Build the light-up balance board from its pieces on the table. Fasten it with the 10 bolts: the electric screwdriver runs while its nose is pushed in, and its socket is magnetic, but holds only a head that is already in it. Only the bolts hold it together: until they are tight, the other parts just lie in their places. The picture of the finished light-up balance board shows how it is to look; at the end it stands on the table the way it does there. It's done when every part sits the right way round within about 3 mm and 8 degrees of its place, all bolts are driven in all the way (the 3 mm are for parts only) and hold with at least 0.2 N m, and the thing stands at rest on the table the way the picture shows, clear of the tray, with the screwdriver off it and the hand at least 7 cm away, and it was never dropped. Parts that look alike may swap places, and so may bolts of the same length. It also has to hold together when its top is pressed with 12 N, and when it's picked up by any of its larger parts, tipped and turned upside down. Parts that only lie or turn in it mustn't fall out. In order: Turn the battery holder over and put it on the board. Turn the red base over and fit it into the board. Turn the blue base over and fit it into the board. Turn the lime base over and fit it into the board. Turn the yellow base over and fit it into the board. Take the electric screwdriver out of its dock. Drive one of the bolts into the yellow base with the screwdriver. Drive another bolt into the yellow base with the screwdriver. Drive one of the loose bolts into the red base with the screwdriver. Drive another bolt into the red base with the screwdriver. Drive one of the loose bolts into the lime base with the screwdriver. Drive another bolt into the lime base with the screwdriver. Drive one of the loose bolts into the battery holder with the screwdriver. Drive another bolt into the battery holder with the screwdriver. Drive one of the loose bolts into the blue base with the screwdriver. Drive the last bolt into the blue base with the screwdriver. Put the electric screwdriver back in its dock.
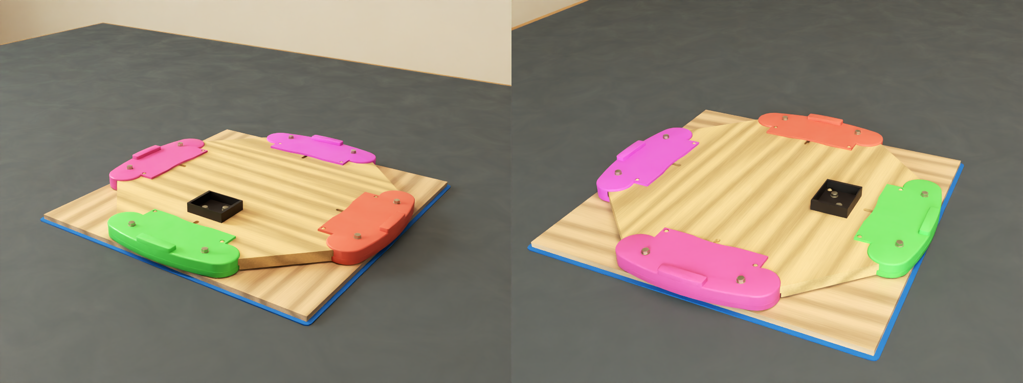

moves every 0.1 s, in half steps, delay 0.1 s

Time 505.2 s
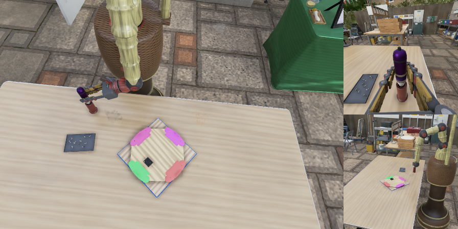C563 R405697373407536491490501600034e466567397

R497412503500502500500
R492420500501504496500
R485434498502506491500
R474454494502508483500
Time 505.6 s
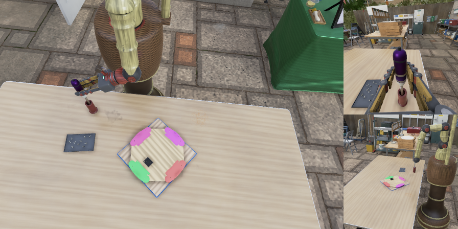C563 R404683373408539491491501600034e464555403

R468472494500508475500
R461486493501510469500
R459494494502512467500
R459500492503512464500
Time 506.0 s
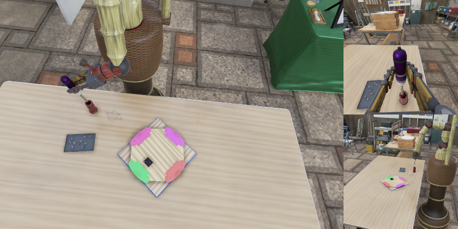C563 R398677372416554497497501600034e456542410

R461502491501512465500
R462502495501512465500
R465504499501512465500
R465506499501510465500
